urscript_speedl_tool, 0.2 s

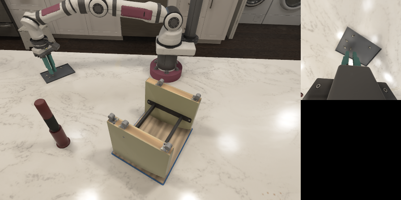R -465 570 735, 0 100 0, 41 0 91, 11. Camera 610, 3 72 69, 100 -4 0

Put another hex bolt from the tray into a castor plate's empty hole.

speedl(in_tool([0.000, 0.000, 0.030, 0.00, 0.00, 0.00]), a=5)
rq_move(219)
